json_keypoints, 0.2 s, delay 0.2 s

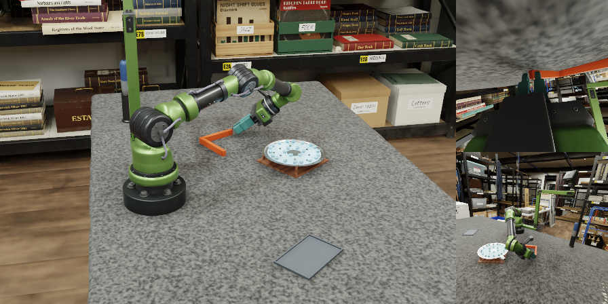R 322 387 787, -74 23 -63, -30 -96 0, 13. Camera -90 -1337 1534, 19 88 -43, 98 -21 1
{"arm": {"points": [411.5, 359.0, 862.1, 327.2, 402.4, 786.7, 317.4, 371.0, 786.7]}}

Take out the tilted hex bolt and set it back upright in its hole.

{"arm": {"points": [408.0, 360.1, 855.0, 322.7, 403.5, 780.8, 313.0, 372.0, 780.8]}}
